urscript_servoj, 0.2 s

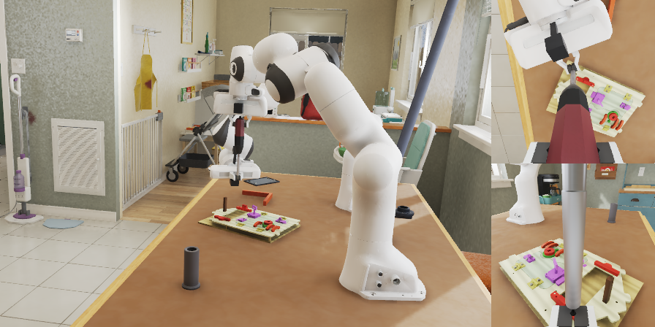R joints -30 41 29 119 55 81 30, 519 -186 127, -34 94 -10, 94 34 0, 2. L joints 12 38 53 78 -29 78 -26, 516 -173 341, 0 -2 -100, -100 0 0, 34. Camera 208 1623 590, 15 -96 -22, -99 -16 4
servoj([-0.5312, 0.7114, 0.5082, 2.0853, 0.9575, 1.4105, 0.5162]) # right
rq_move(250) # right
servoj([0.2136, 0.6639, 0.9209, 1.3566, -0.5141, 1.3542, -0.4455]) # left
rq_move(146) # left

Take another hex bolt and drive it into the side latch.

servoj([-0.5321, 0.7095, 0.5092, 2.0855, 0.9591, 1.4144, 0.5162]) # right
rq_move(255) # right
servoj([0.2130, 0.6636, 0.9195, 1.3641, -0.5164, 1.3493, -0.4434]) # left
rq_move(255) # left
